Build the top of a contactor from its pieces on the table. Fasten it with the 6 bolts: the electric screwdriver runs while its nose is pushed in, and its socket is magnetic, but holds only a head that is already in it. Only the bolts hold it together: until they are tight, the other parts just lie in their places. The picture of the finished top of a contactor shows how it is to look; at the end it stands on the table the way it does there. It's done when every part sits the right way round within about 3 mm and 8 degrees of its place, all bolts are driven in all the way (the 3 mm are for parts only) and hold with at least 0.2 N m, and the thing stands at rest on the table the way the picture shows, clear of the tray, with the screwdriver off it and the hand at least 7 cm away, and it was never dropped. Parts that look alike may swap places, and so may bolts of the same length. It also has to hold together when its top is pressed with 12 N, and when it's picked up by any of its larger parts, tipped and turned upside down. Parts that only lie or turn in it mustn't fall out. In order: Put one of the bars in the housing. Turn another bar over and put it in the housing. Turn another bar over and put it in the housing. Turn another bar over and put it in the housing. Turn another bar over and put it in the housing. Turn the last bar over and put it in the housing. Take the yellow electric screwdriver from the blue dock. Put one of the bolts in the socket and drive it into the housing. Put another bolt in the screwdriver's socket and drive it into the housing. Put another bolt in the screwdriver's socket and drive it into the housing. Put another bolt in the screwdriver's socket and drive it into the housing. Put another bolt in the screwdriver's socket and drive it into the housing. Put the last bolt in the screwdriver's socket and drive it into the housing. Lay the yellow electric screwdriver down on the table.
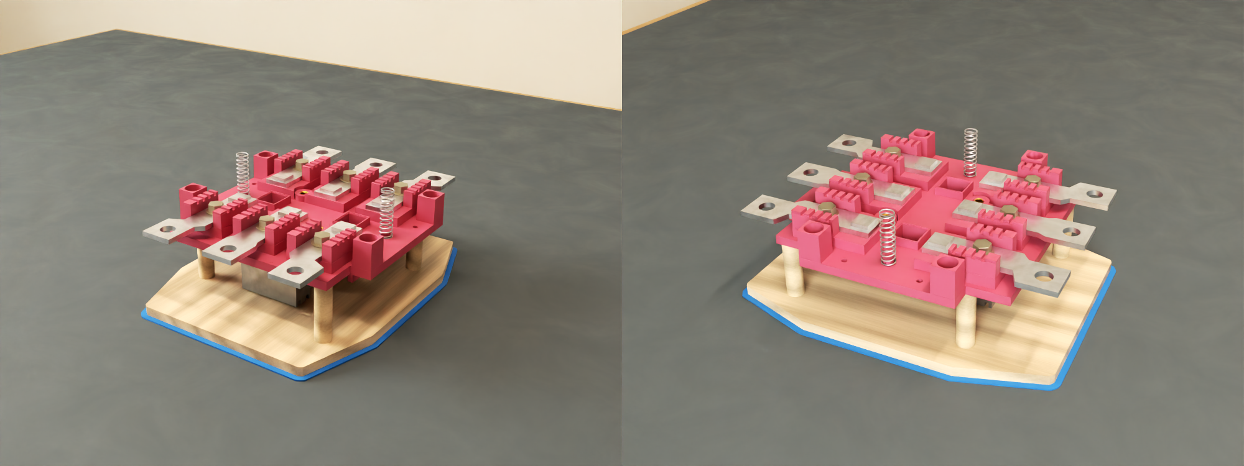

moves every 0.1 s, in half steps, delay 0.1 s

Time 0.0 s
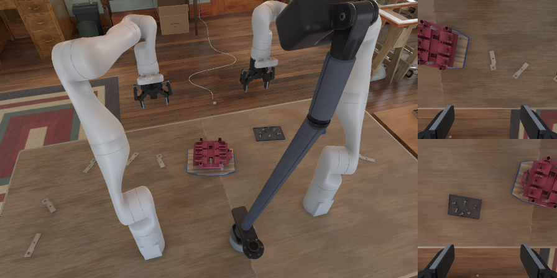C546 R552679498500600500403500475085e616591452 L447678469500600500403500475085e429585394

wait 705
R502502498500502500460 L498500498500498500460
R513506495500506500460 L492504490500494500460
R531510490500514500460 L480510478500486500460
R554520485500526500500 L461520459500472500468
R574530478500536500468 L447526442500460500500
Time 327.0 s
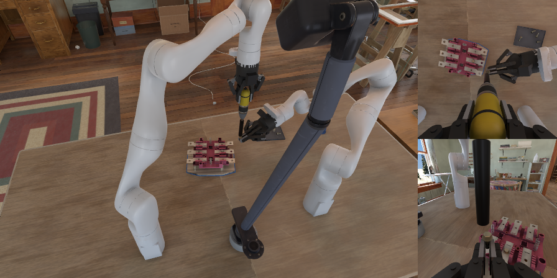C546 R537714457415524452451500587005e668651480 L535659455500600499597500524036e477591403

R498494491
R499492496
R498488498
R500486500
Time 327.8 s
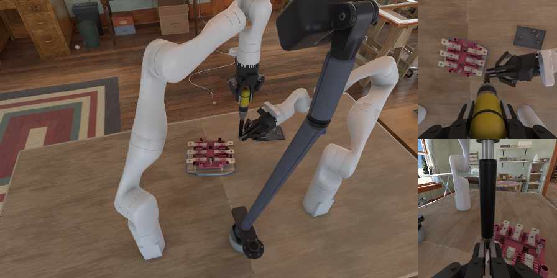C546 R536710455415524452451500587005e669648479 L535659455500600499597500524036e477591403

R500494500
R500494500
R500492500
R500490500
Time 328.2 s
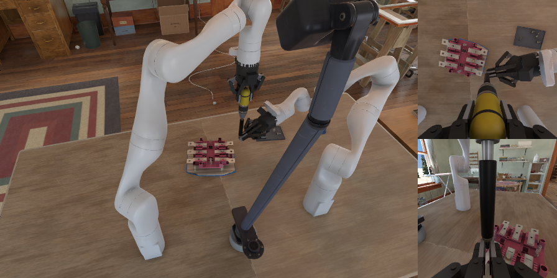C546 R536710455415524452451500587005e669647478 L535658455500600499597500524036e477591403

R500490500
R500492500
R500492500 L500506500500500500500
hold
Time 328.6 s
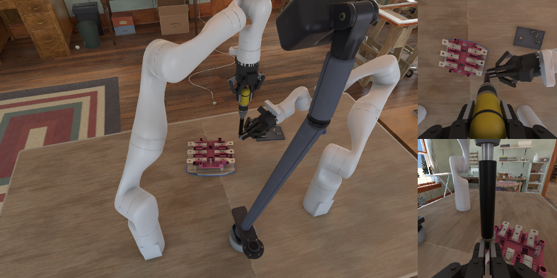C546 R536709455416525452451500587005e668646478 L535658455500600500597500524036e477591403

hold
R500498500
R500502500
R500504500
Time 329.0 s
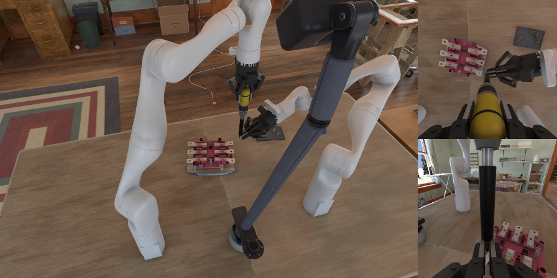C546 R536708455415524452451500587005e669646478 L535658455500600499597500525036e477591403

hold
hold
hold
hold
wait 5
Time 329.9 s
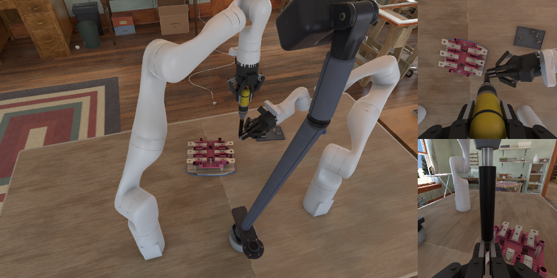C546 R536709455415524452451500587004e669647478 L535659455500600499597500524036e477591403

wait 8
R500500500500500500514
R500500500500500500512
hold
hold
R505502503 L500490500
R516502510 L500478500
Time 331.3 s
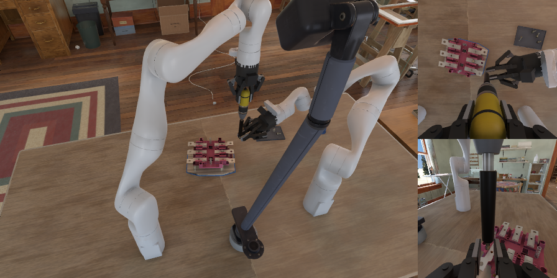C546 R536709455415524452451500587018e669647478 L535659455500600499597501524036e477591403

R532504523503500495493 L496468499
R552508537508500483500 L489468496
R564514548512500470500 L477482491
R566522555518500461500 L464516484
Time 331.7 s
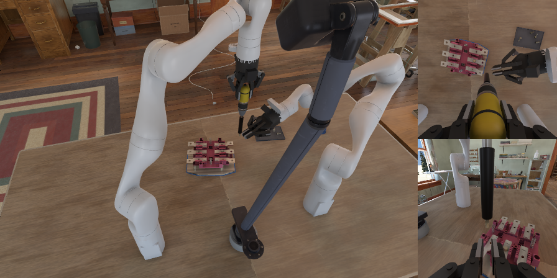C546 R541709458416527453451500587011e670641474 L534655455500600499597500524036e477591402

R566526555522498453500 L453548480500500498500
R571530560523500446500 L446568477
R576532565527500440500 L442570476
R580532568529502439500 L451568478
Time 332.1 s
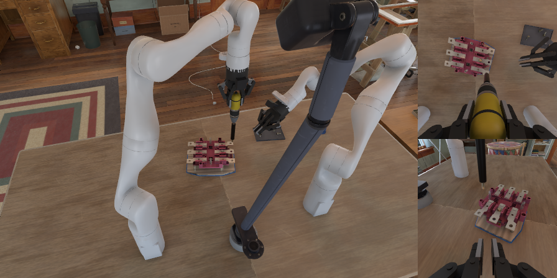C546 R555714470428556459452503588011e660617464 L526661451501600500597500524036e468585395

R582532568531502437500 L466560487
R584532568531502439500 L483552494
R580530568531502441500 L488550498
R576526567530504443500 L496542499
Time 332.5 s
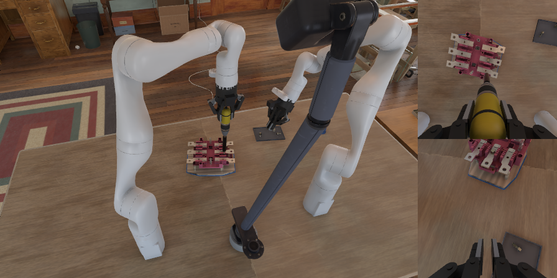C546 R572721483458587474455505589011e639598456 L518675448501600500597499524036e463583391

R569522561530502445500 L498532500
R566522556527502448500 L502518500
R560522553526502454500
R554528546525502460500
